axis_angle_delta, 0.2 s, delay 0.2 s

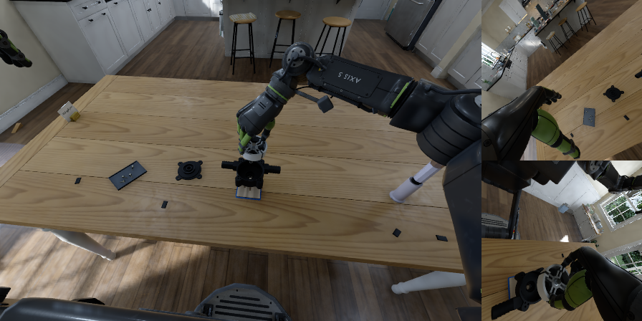R 474 17 222, 11 13 -99, -70 72 2, 40, tips 15 8 125, 15 81 126, 6 44 68, -10 41 61, -22 40 55. L 366 445 446, 0 0 -100, -100 0 0, 96, tips 15 12 123, 21 -106 124, 4 -106 125, -13 -107 122, -28 -104 102. Base. Head 6 50. Camera 99 10 598, 64 7 -76, 10 -99 0

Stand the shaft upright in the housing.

right position: 0.0 0.7 -1.9; rotation: -0.74 0.67 0.08 5.4; gripper: 2.5; thumb: 0.0 0.5 0.0; index: 0.0 -0.4 0.0; middle: 0.0 0.0 0.1; ring: 0.0 0.0 0.0; little: 0.0 0.0 0.0
left position: 0.0 0.1 0.0
base: 0.0 0.0 0.0
